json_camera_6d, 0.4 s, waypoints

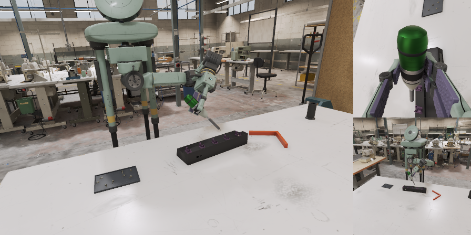R 82 -38 784, -30 88 -37, -40 24 89, 37. Base. Camera 429, -6 -94 -34
{"arm": {"position": [0.082, -0.038, 0.784], "rotation": [-0.867, -0.415, -0.275, -0.396, 0.241, 0.886], "gripper": 0.037}, "base": [0.000, 0.000, 0.000]}

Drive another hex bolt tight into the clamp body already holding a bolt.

{"arm": {"position": [0.174, -0.069, 0.798], "rotation": [-0.549, -0.654, -0.521, -0.763, 0.137, 0.631], "gripper": 0.020}, "base": [0.000, 0.000, 0.000]}
